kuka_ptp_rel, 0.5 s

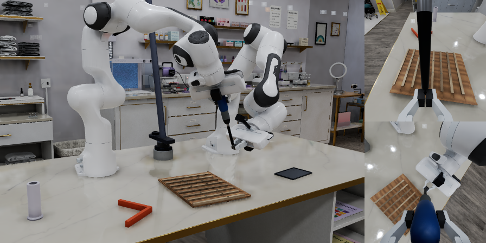R joints 9 -2 16 123 43 64 -129, 498 -41 347, -23 56 -79, 76 62 22, 34. L joints -35 31 61 135 82 32 34, 496 40 159, 0 -89 -46, -100 0 0, 2. Camera 1574 -923 509, -82 54 -17, 55 84 1

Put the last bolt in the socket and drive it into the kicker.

R: PTP_REL {A1 -0.04, A2 -0.25, A3 -0.07, A4 0.14, A5 0.13, A6 0.02, A7 0.30}
R: GRIP(0.4)
L: GRIP(3.1)
